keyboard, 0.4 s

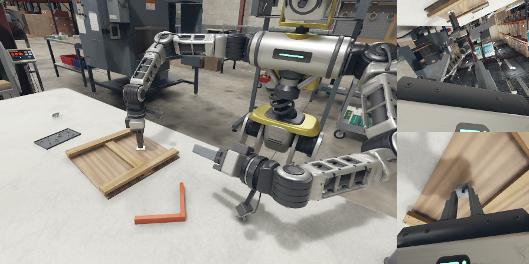R -216 450 708, 0 100 0, 17 0 -99, 23. L 31 288 421, -70 16 70, -65 -56 -52, 53. Base. Camera 481, 2 48 88, 100 -4 0

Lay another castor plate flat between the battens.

R> r31 L> d12 f25 s36 k7 e1 l14
